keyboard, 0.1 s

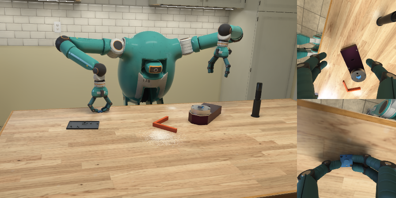R -248 524 1521, 0 100 0, 87 0 49, 21, tips 0 -20 129, 12 19 130, -12 19 130. L 407 299 1625, -5 100 -1, 57 2 -82, 97, tips 0 58 145, 12 -57 147, -12 -56 147. Base. Camera 527, 1 28 96, 100 -4 0

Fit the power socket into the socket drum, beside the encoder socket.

R> r1 x15 L> a9 s4 k1 j4 x14 index 0 5 0 middle 0 5 0
